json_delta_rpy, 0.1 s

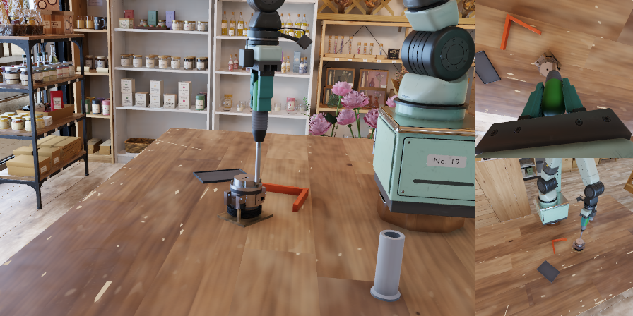R 380 100 266, 0 0 -100, -40 92 0, 33. Camera 312 1167 430, 10 -96 -26, -99 -11 3

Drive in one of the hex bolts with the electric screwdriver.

{"arm": {"position": {"x": 0.0, "y": 0.0, "z": -2.0}, "grip": 0.25}}
